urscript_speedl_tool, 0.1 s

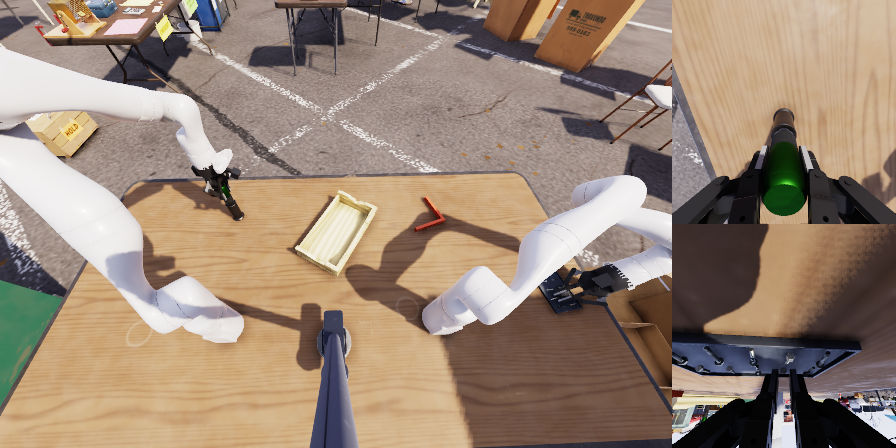R 749 784 231, -68 70 -20, 28 0 -96, 12. L -400 653 562, 0 100 0, -14 0 -99, 33. Camera 1573, 0 84 54, 100 0 0

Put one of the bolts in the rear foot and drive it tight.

speedl(in_tool([0.000, 0.000, 0.000, 0.00, 0.00, 0.00]), a=5) # right
rq_move(254) # right
speedl(in_tool([0.000, 0.000, 0.000, 0.00, 0.00, 0.00]), a=5) # left
rq_move(255) # left
